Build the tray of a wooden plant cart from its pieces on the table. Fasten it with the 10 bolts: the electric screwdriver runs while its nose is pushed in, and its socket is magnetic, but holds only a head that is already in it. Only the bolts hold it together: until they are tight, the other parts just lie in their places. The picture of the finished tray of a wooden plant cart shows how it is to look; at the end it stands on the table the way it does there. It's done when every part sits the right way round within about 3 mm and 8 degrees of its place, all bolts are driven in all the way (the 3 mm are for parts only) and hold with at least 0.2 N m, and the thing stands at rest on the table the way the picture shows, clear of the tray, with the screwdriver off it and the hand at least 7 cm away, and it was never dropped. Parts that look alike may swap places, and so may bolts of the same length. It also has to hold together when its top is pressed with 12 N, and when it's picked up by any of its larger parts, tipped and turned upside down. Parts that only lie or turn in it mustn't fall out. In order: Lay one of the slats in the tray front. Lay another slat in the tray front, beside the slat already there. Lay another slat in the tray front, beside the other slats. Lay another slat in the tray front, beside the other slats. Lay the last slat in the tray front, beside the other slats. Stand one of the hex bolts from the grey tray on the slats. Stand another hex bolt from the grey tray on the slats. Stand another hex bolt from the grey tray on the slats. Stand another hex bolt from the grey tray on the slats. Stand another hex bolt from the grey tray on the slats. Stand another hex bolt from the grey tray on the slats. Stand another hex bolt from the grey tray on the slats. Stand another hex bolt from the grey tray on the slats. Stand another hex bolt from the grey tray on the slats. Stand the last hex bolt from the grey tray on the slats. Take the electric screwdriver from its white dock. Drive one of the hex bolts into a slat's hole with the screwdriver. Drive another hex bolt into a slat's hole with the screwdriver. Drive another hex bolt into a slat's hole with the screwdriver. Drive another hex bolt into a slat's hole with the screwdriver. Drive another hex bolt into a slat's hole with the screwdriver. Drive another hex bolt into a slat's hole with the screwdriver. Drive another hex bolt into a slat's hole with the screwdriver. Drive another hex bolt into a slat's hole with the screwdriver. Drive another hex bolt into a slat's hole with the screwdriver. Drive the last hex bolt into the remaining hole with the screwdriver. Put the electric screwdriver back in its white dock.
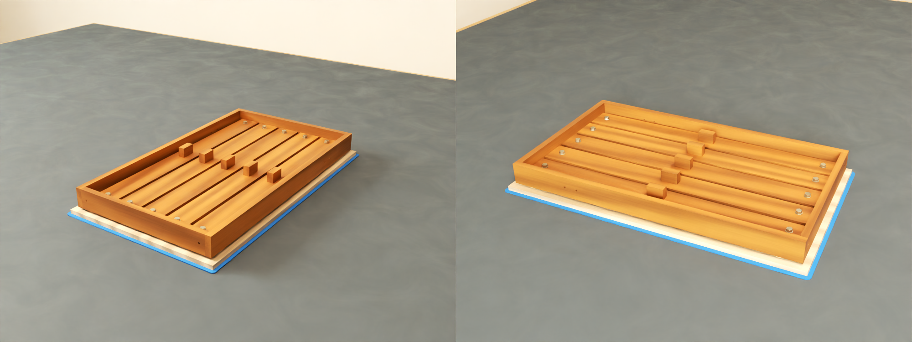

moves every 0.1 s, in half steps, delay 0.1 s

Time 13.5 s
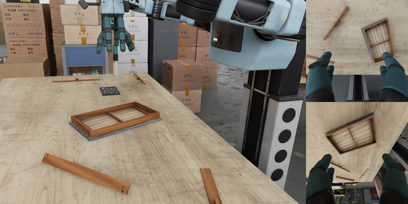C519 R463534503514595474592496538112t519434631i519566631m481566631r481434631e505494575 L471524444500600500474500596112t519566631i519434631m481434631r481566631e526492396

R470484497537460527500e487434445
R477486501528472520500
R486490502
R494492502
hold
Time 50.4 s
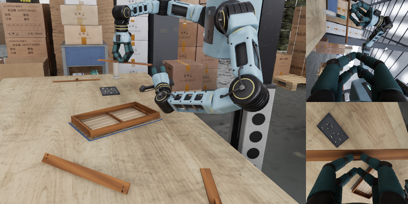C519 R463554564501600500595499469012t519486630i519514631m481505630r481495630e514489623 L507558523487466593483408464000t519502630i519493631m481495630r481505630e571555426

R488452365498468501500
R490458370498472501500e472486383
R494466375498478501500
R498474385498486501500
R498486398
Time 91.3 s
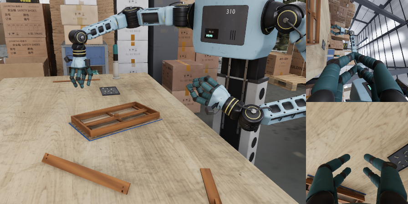C519 R415582550501600500546499589030t519477631i519523631m481523631r481477631e475505592 L536558466425466557514408463000t519498627i519494631m481497630r481503630e650554444

R458496555501578502500
R469496540503558503500
R478496527503540503500
hold
hold
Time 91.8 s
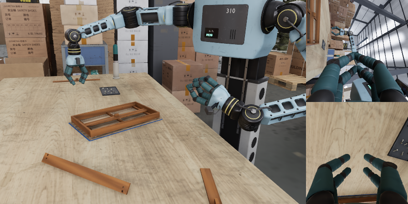C519 R406582560501600500584499554030t519477631i519523631m481523631r481477631e474505589 L536558466425466557514408463000t519498627i519494631m481497630r481503630e650554444

hold
hold
hold
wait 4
B500496497
B501487492
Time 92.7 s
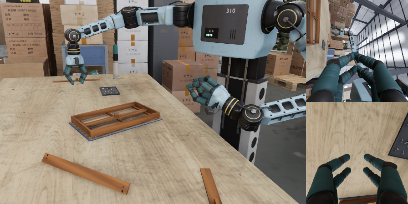C519 R405582561500600501586499551030t519477631i519523631m481523631r481477631e473505589 L536558466425466557514408463000t519498627i519494631m481497630r481503630e650554444

B503475484
B504463476
B505453470
B505446466
B505441463
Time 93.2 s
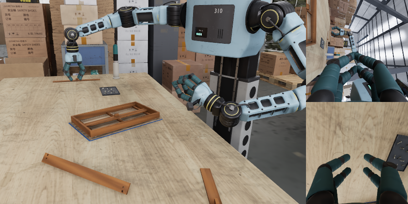C519 R397582582500600501589499545030t519477631i519523631m481523631r481477631e466505606 L522558479429466561511408462000t519498627i519494631m481497630r481503630e633554450

B505439461
B505441461
B504445464
B504451469
B504459474
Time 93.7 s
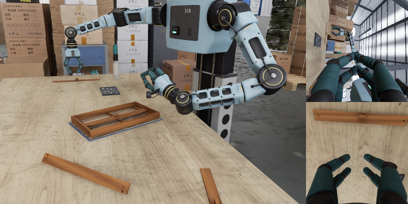C519 R383582629501600500595499533030t519477631i519523631m481523631r481477631e456505643 L492558510438466571506408461000t519498627i519494631m481497630r481503630e600554465

B503470481
B502482489
hold
hold
hold
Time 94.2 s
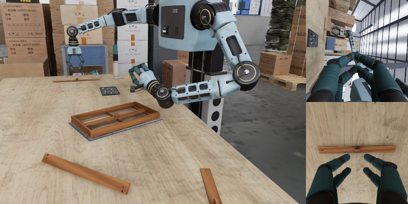C519 R379582650501600500596499527030t519477631i519523631m481523631r481477631e452505660 L481558525442466574503408461000t519498627i519494631m481497630r481503630e585554474

hold
hold
hold
hold
hold
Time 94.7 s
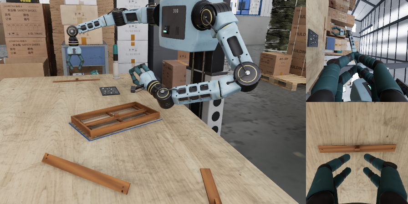C519 R379582650501600501596499527030t519477631i519523631m481523631r481477631e452505659 L481558524442466574503408461000t519498627i519494631m481497630r481503630e585554473

hold
hold
hold
hold
hold
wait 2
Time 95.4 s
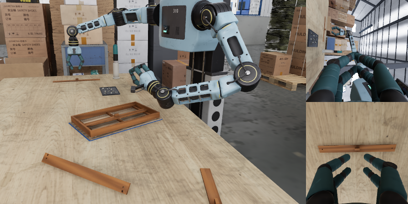C519 R379582650501600501596499527030t519477631i519523631m481523631r481477631e452505659 L481558524442466574504408461000t519498627i519494631m481497630r481503630e585554473

hold
R503504500
R506514500
R508526501
R508538501500502500500
R508538501
R506534500
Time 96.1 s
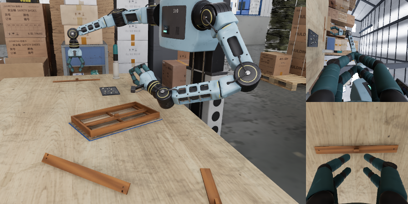C519 R380586650501600501596499527030t519477631i519523631m481523631r481477631e452506659 L481558524442466574504408461000t519498627i519494631m481497630r481503630e585554473

R503522500
hold
hold
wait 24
R503502497
R503512497
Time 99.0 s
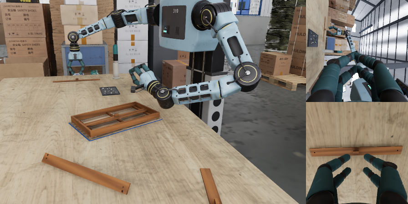C519 R380590650501600501597499526030t519477631i519523631m481523631r481477631e451508658 L481558524442466574504408461000t519498627i519494631m481497630r481503630e585554473

R500524494498498501500
R501538492
R501542492500496500500
R502540493
R500532497501498502500
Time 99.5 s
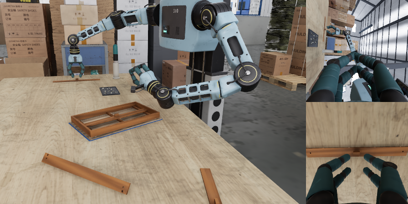C519 R380596649501600500596499527030t519477631i519523631m481523631r481477631e450510655 L481558524442466574504408461000t519498627i519494631m481497630r481503630e585554473

R502524499
R500514500
R502508499
hold
hold
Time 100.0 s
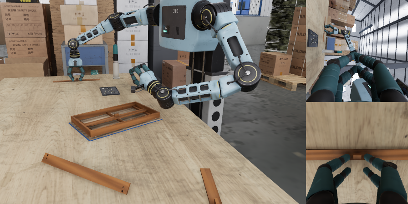C519 R379601649500600501596499528030t519477631i519523631m481523631r481477631e449512653 L481558524442466574504408461000t519498627i519494631m481497630r481503630e586554473

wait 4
R503498500t500501500i500497500m500498500r500502500
Rt500504500i500495500m500496500r500505500
R503496503i500495500m500496500
Rt500504500i500495500m500496500r500505500
Rt500504500i500495500m500496500r500505500
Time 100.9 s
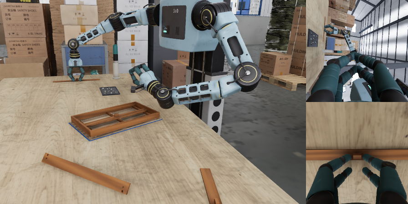C519 R379601648500600501596500528025t519479631i519521631m481521631r481480631e449512653 L481558524442466574504408461000t519498627i519494631m481497630r481503630e585554473

Rt500504500i500495500m500496500r500505500
Rt500504500i500495500m500496500r500505500
Rt500499500i500499500m500496500r500505500
Rm500496500r500505500
Rm500496500r500505500
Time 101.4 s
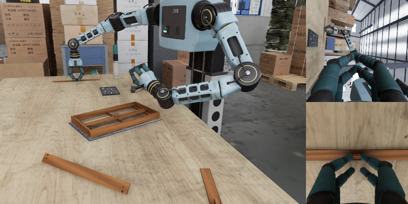C519 R379601649500600501596500528016t519484631i519516632m481515631r481488631e449512653 L481558524442466574504408461000t519498627i519494631m481497630r481503630e585554473

Rm500496500r500505500
Rm500496500r500505500
Rm500496500r500504500
Rt500504499i500493498m500495498r500505498
Rt500510497i500484494m500487494r500513493
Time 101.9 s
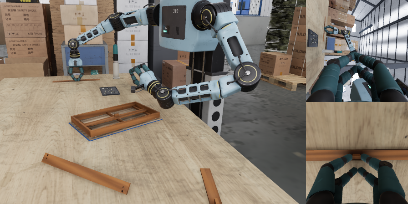C519 R379601649500600501596500528017t519482631i519516631m481509631r481494631e449512653 L481558524442466574504408461000t519498627i519494631m481497630r481503630e585554473

Rt500515494i500477489m500480489r500520488
Ri500478489
Rt500514494i500478489r500519489
hold
R504492499
R503484497
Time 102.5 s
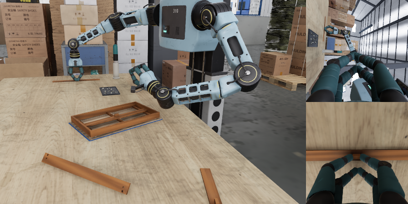C519 R379601649500600501596500528012t519485630i519513631m481507630r481496630e449512653 L481558524442466574504408461000t519498627i519494631m481497630r481503630e585554473

R508472485
R515460471
R526450445500498500500
R536446420
R546446398499496498500
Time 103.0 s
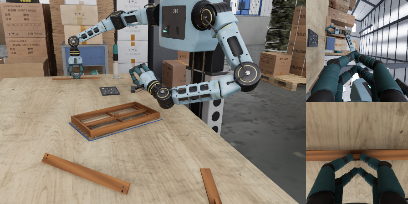C519 R381596645500600501596500528012t519485630i519513631m481507630r481496630e451509657 L481558524442466574504408461000t519498627i519494631m481497630r481503630e585554473

R552448383499496498500
R555448375499496498500
R557450371500496500500
R557450371500496500500e489484488
R557450371499494498500
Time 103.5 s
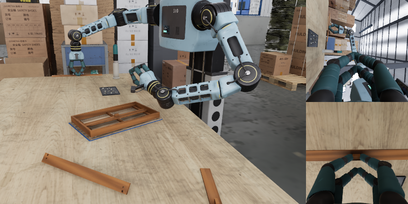C519 R390586623500600501595500530012t519485630i519513631m481507630r481496630e453505660 L481558524442466574504408461000t519498627i519494631m481497630r481503630e585554473

R557448371
R557448368499494498500i500477489
R558446369
R560448368499496498500e464484447
R557448368499496498500 Le500506497
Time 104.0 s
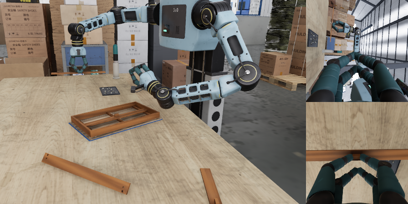C519 R400576598500600501594500534012t519485630i519513631m481507630r481496630e449503655 L481558524442466574504408461000t519498627i519494631m481497630r481503630e585553474

R556448366499496498500e460478426
R555448369500496500500 Le500506497
R555446372500496500500e465474414
R555450375500496500500
R554450376499494498500
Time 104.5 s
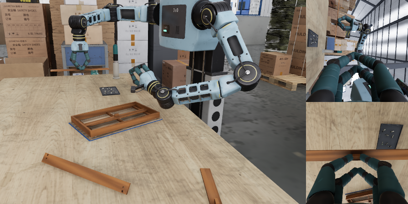C519 R410566572500600501593500536012t519485630i519513631m481507630r481496630e441500642 L481558524442466574504408460000t519498627i519494631m481497630r481503630e585554474

R554450376
R555450375499496498500
R557450373500496500500
R557450373498496501500
R557450373498494501500
